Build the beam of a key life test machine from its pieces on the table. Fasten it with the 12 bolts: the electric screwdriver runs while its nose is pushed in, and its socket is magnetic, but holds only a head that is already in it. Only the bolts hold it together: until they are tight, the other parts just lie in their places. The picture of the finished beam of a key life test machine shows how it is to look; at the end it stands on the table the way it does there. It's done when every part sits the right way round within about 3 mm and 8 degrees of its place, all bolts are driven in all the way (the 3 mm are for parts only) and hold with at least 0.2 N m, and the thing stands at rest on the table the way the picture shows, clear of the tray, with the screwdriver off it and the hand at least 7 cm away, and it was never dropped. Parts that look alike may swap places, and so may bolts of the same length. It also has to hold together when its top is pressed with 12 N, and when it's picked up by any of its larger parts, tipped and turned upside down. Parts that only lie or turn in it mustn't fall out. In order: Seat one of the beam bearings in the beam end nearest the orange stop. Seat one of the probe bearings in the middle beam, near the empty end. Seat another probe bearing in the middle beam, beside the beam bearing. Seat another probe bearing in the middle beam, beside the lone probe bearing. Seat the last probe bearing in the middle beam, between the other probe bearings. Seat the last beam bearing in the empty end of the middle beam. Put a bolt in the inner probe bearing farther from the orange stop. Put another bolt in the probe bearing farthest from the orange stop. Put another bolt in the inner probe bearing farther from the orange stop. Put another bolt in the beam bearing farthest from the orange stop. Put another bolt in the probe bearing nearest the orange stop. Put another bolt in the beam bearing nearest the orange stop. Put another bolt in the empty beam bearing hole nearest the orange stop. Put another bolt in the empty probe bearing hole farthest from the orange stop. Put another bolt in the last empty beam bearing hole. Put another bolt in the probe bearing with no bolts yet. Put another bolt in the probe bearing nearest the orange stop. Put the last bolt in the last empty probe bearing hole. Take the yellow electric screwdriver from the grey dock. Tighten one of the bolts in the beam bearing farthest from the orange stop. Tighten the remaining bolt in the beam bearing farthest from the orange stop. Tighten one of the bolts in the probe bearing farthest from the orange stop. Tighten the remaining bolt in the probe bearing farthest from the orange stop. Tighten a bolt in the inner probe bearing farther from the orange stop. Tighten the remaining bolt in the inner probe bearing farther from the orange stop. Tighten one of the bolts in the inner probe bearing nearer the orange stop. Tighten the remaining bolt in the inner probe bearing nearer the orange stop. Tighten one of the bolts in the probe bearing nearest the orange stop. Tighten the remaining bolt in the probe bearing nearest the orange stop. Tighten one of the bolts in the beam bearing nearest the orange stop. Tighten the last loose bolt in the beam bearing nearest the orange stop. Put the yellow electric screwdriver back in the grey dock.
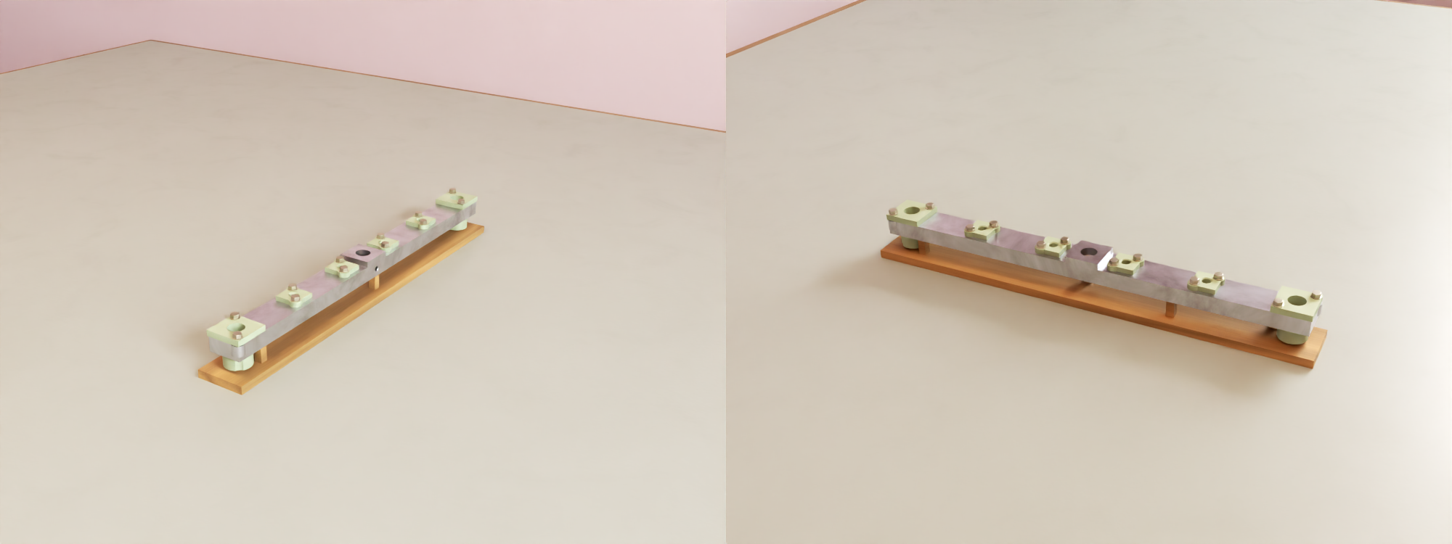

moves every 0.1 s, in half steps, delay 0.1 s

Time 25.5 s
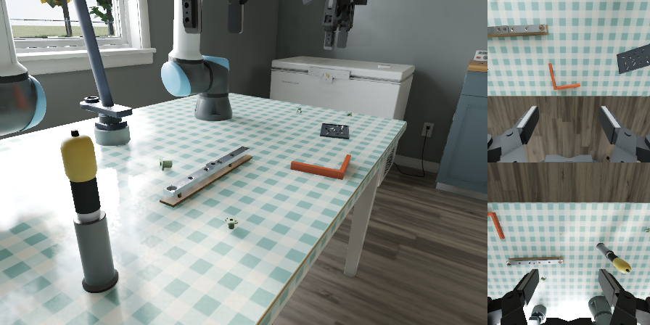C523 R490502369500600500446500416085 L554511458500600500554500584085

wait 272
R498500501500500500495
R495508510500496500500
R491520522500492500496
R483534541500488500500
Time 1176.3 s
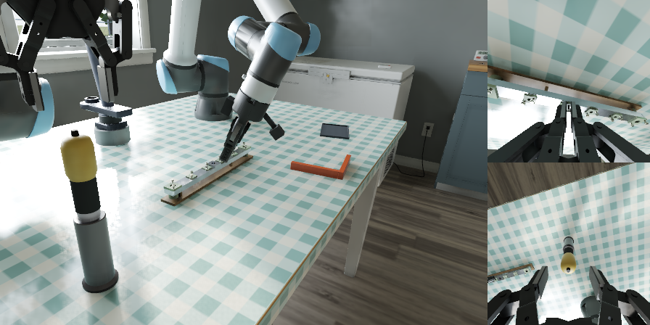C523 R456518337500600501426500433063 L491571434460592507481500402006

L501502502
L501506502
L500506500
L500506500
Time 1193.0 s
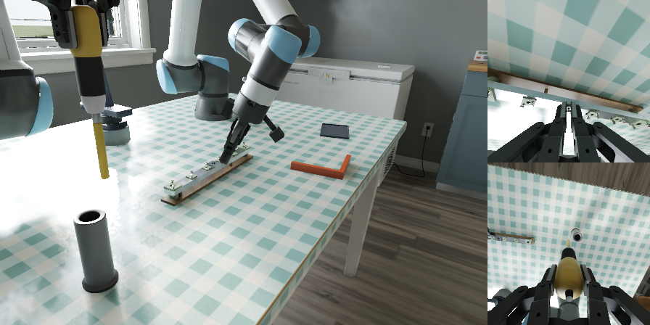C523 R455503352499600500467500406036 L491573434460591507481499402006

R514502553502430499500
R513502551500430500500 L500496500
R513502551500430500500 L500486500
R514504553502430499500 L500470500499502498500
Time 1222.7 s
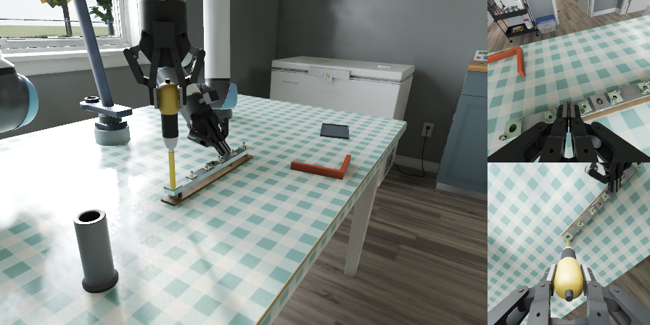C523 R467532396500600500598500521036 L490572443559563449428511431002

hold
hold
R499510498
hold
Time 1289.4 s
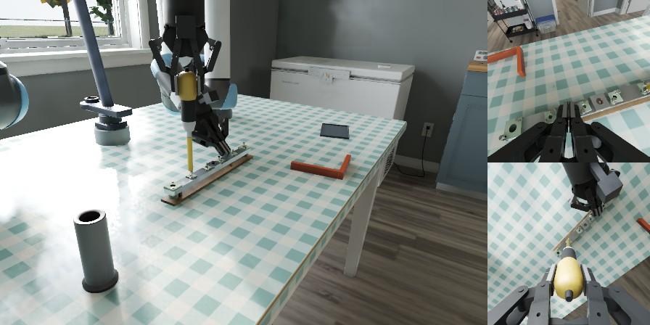C523 R473529414501600500598499521036 L490572443559563449428511431002

hold
hold
hold
hold
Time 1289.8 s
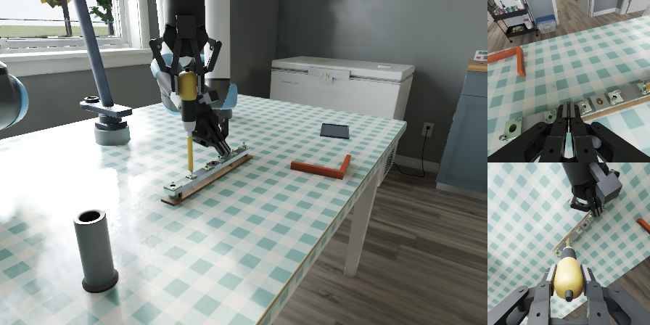C523 R473529414501600500598499521036 L490572443559563449428511431002

hold
hold
hold
hold
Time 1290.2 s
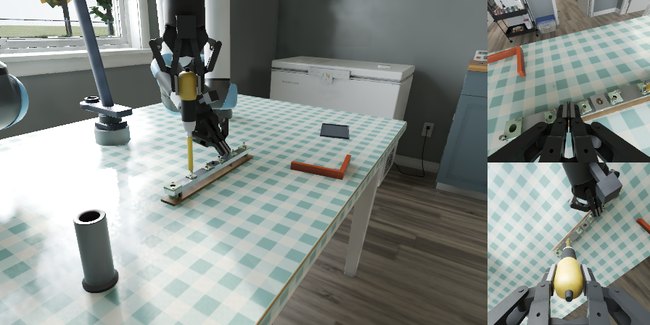C523 R473529414501600500598499521036 L490572443559563449428511431002

hold
hold
hold
hold
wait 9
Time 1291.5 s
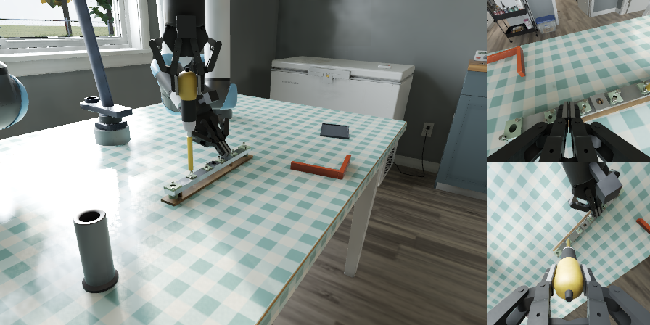C523 R473529414501600500598499521036 L490572443559563449428511431002

hold
hold
hold
hold
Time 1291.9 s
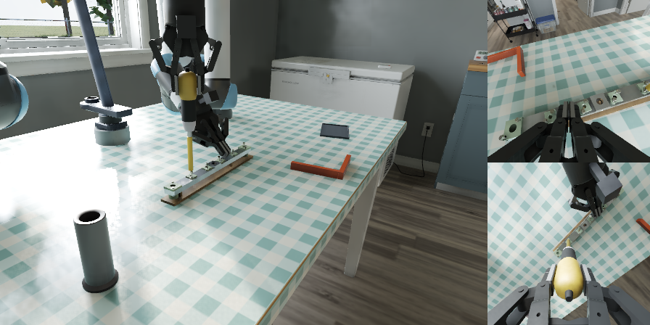C523 R473529414501600500598499521036 L490572443559563449428511431002

hold
hold
hold
hold
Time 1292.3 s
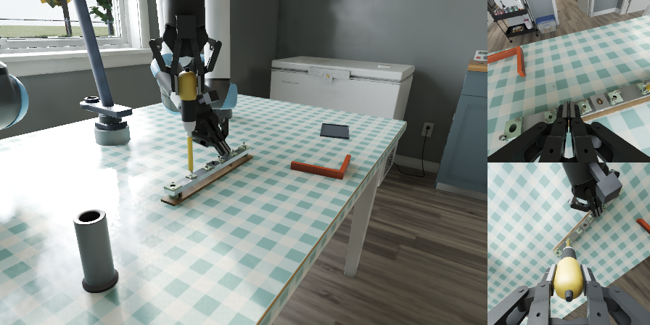C523 R473529414501600500598499521036 L490572443559563449428511431002

hold
hold
hold
hold
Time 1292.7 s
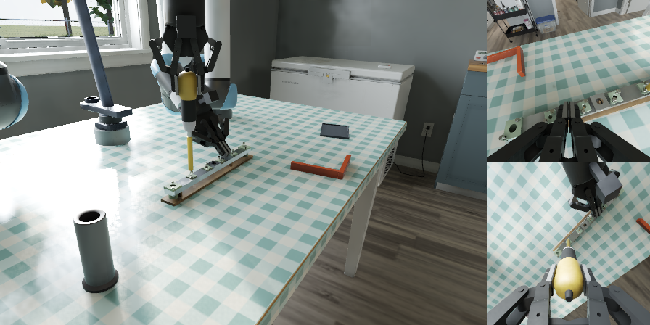C523 R473529414501600500598499521036 L490572443559563449428511431002

hold
hold
hold
hold
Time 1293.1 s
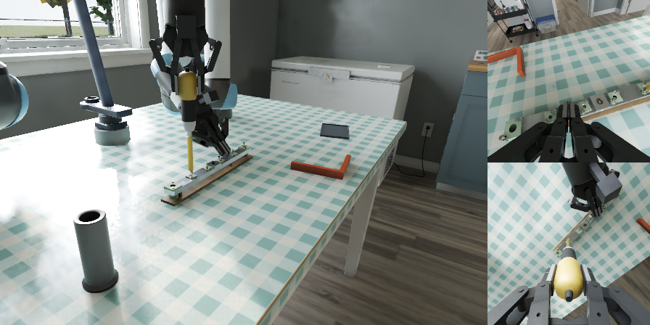C523 R473529414501600500598499521036 L490572443559563449428511431002

hold
hold
hold
hold
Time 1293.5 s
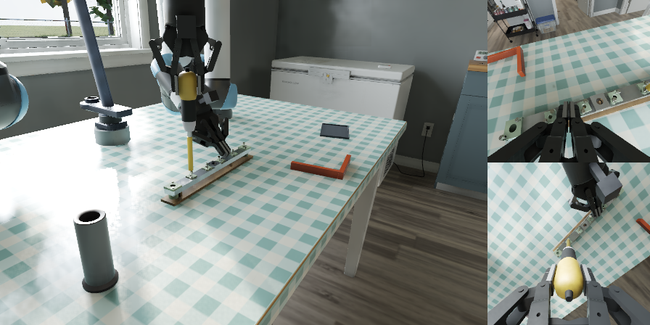C523 R473529414501600500598499521036 L490572443559563449428511431002

hold
hold
hold
hold
